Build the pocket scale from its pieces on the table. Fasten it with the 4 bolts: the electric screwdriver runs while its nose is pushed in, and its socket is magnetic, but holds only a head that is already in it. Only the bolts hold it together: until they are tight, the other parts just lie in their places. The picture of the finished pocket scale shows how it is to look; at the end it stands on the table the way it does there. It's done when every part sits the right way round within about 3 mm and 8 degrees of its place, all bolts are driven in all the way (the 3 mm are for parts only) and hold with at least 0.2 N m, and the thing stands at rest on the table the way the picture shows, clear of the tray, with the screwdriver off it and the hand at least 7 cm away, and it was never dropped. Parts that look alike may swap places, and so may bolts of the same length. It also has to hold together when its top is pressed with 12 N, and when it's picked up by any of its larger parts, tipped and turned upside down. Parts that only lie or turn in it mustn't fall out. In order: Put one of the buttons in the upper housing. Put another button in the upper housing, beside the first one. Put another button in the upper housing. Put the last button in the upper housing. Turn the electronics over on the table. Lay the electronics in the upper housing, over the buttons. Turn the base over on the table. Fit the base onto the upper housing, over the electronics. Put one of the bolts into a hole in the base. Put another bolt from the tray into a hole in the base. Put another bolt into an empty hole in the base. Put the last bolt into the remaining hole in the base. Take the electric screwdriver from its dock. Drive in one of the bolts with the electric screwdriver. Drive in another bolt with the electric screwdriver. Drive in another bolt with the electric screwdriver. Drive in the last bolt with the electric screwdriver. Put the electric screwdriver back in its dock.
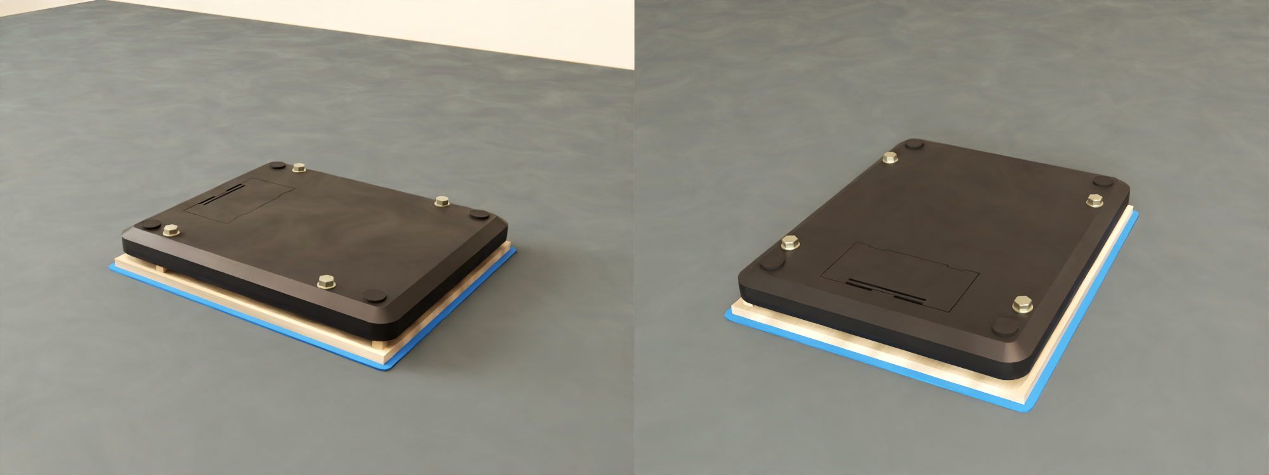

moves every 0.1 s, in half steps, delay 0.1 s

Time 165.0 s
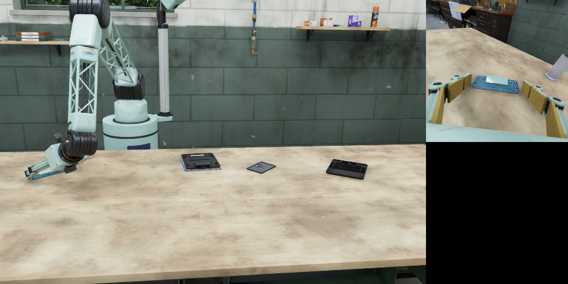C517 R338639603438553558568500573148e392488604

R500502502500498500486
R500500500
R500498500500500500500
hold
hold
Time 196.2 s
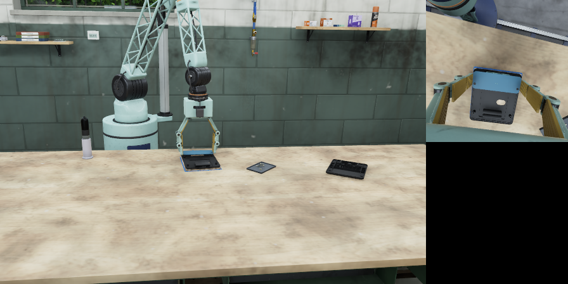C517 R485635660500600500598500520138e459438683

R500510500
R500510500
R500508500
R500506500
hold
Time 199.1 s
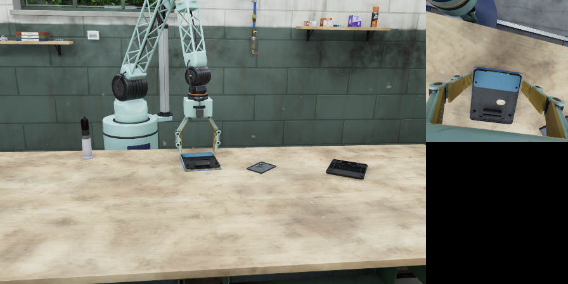C517 R485634660500600500598500520147e457437684

R500480500
R500488500
hold
hold
hold
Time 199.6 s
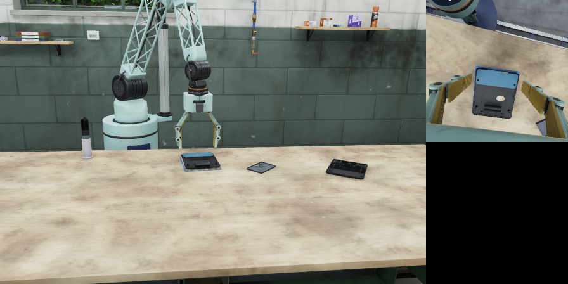C517 R485629660500600500598500520147e454434687

hold
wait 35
R500500502 B500501500
B501504499
B504510498
B507516498
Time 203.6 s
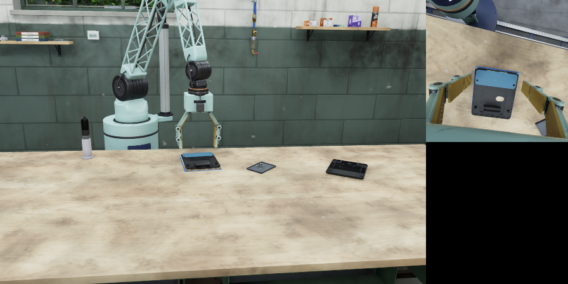C517 R486629660500600500598500520147e454434688

B509521497
B511526496
B513532495
B515537494
R500500500 B517542493
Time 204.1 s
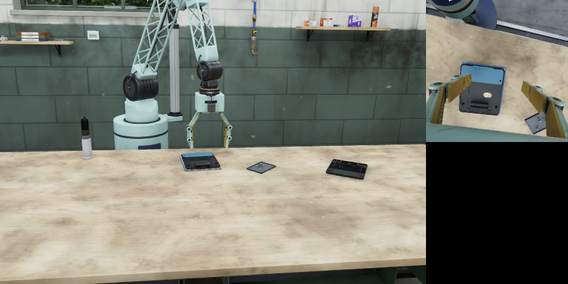C517 R500629660500600500598500518147e467434688

B518546492
B519550492
B520553492
B522557491
B523560490
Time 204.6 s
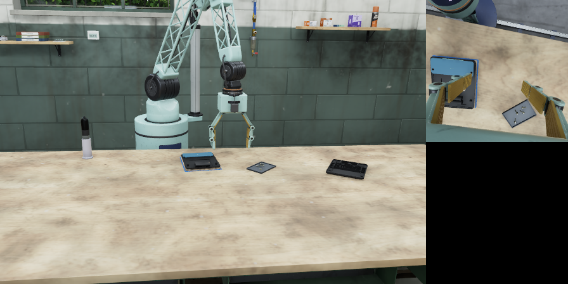C517 R526629661500600500599500515147e493434689

B523563490
B522565490
B522567489
B523568489
B523569489
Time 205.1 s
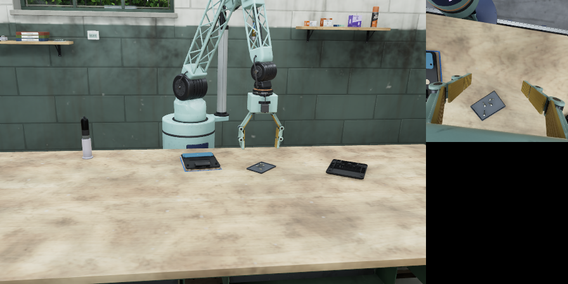C517 R559629661500600500599500511147e527434691

B522569490
B521568490
B520567489
B519566489
B518564490
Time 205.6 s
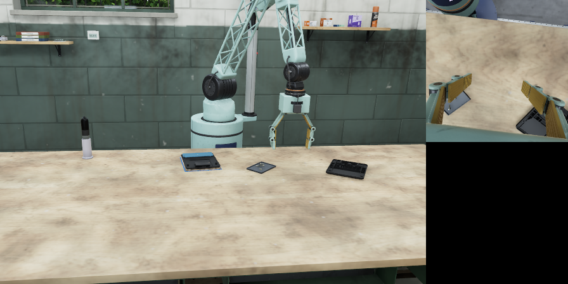C517 R594629662500600500600500507147e564434693

B517562491
B516559491
B514555491
B512551492
B512547493
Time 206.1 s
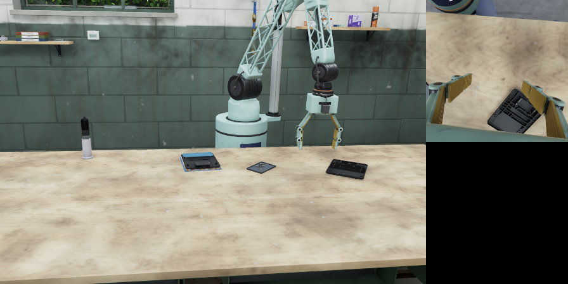C517 R624629663500600500600500504147e596434695

B511543494
B508538494
B507533495
B506527496
B505521497
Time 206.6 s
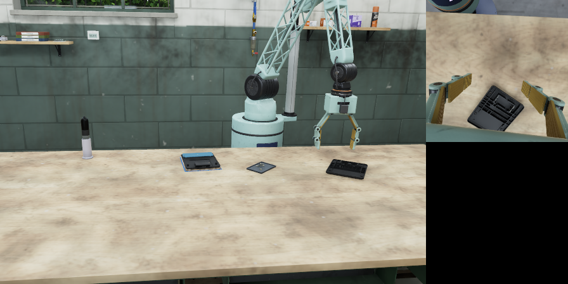C517 R644629663500600500600500502147e617434696

B503515497
B502510498
hold
hold
hold
